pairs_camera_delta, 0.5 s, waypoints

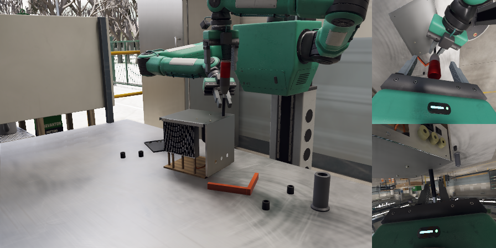R 131 -69 1138, 12 68 -72, 99 -2 14, 24. L 117 -188 1118, 3 97 24, 92 -12 36, 86. Camera 438, -3 -97 -24

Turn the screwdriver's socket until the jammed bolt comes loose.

R: position x=+1 y=+1 z=+0 rotation rx=-0.1 ry=+0.9 rz=+0.2 grip=-24 | L: position x=+0 y=+0 z=+0
